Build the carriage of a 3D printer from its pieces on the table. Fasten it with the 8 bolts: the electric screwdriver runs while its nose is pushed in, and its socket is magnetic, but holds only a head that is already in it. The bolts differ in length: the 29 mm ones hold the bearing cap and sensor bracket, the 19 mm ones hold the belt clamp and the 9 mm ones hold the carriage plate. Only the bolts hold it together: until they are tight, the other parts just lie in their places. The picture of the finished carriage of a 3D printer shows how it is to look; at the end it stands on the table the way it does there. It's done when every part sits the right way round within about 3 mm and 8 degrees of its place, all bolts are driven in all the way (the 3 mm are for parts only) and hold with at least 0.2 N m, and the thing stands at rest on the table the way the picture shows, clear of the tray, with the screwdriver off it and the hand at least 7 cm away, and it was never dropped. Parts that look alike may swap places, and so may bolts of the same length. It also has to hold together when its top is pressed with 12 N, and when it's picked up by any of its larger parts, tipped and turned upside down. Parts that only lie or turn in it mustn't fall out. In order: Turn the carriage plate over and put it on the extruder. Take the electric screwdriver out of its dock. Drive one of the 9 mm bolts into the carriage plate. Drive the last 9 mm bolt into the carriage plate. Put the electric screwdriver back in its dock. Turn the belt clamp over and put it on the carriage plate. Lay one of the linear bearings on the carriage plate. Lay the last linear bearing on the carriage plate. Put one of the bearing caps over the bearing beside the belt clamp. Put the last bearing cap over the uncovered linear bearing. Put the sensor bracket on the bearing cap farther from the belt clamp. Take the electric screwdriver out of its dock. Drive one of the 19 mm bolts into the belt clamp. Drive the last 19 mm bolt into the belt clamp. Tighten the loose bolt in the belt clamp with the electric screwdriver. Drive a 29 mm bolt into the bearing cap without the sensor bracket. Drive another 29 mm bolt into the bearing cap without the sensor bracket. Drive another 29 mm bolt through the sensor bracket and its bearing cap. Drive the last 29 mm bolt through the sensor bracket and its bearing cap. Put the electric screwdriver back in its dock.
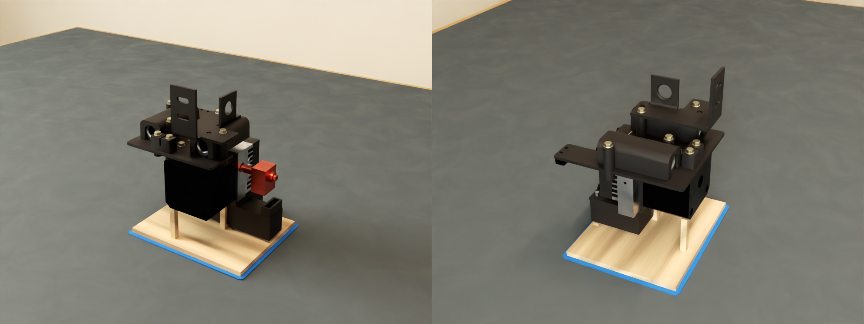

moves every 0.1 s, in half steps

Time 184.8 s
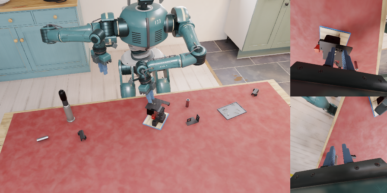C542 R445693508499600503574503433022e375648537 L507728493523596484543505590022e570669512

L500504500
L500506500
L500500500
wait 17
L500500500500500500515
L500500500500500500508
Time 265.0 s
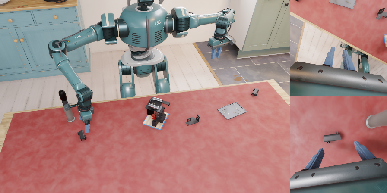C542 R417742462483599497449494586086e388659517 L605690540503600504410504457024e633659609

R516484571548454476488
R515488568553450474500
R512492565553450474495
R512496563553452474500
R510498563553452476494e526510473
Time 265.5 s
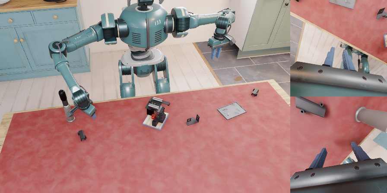C542 R420739479498592540414478546069e388660516 L605690540503600504410504457024e633659609

R509498560553450476500 Le501506498
R509502560551450475495e531520471
R506504561551452475500
R505504561551452475495
R505514567553452476500
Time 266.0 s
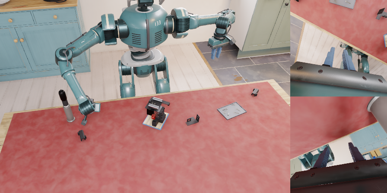C542 R421740495489565576401491493057e396666509 L605690540503600504410504457024e633660608

R506522563543460479500
R506526551528474486500
R504520533513486494500
R501510515505494498500
R499502502500500500503
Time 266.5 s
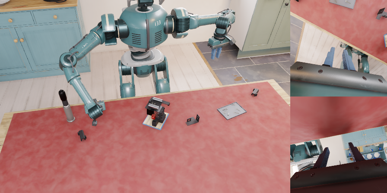C542 R422745504480551584403503475057e400673507 L605690540503600504410504457024e633660608

hold
R500500500500500500497
R500500500
hold
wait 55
R501498498500502500505
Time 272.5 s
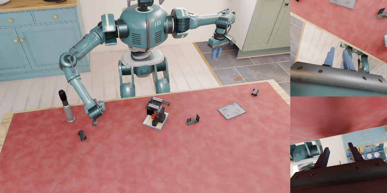C542 R422745504480551584403503475055e400673507 L605690540503600504410504457024e633660608

R499488483492506504500
R497478465485514507505
R497476448470528515500
R496482437457542521506
R495488435450548523500e470460519
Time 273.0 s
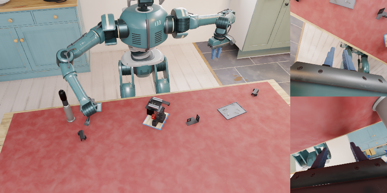C542 R421740494490566574401490496068e397667509 L605690540503600504410504457024e633660608

R495492439449548525505
R495496441449548525500
R493500440449548525506
R492502438449548525500
R492504438449548525505
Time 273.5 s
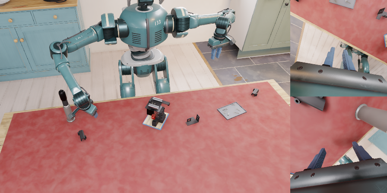C542 R420739479497592538415478548079e389660515 L605690540503600504410504457024e633659608

R490506437447550524500
R488508435447550524506
R486512430447548524500
R485518427449546525500
R488522437462536519500
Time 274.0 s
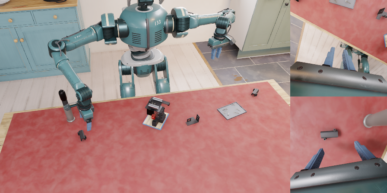C542 R417743461482598495450495586091e388659517 L605690540503600504410504457024e633659608

R490524450477522511500
R493516472490510505500e516500484
R497506490497502501504 Le501504498
hold
R501500503500500500500
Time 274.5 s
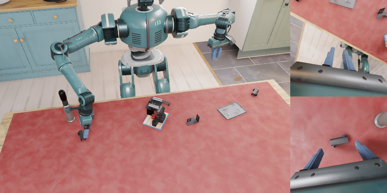C542 R416747454476596487459502591095e391661514 L605690540503600504410504457024e633660608

R500498500500500500497
hold
hold
R500500500500500500507
hold
